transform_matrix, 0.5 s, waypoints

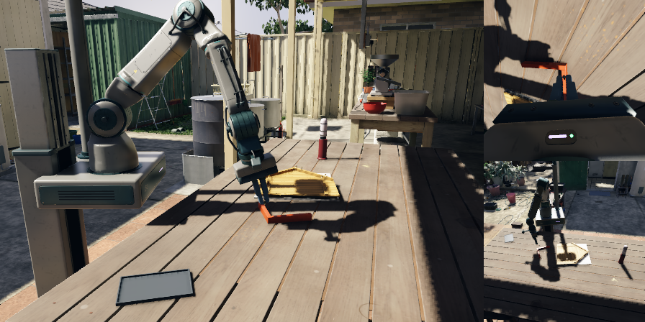R 519 -117 76, 24 13 -96, -94 -21 -26, 6. Base. Camera 478 -1122 451, -2 97 -25, 100 2 -1
matrix: 0.233 -0.943 0.239 0.519 -0.970 -0.206 0.130 -0.117 -0.074 -0.262 -0.962 0.076; gripper: 0.006
base: 0.000 0.000 0.000

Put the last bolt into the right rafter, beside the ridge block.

matrix: 0.770 -0.629 0.108 0.577 -0.635 -0.741 0.218 -0.016 -0.057 -0.236 -0.970 0.076; gripper: 0.000
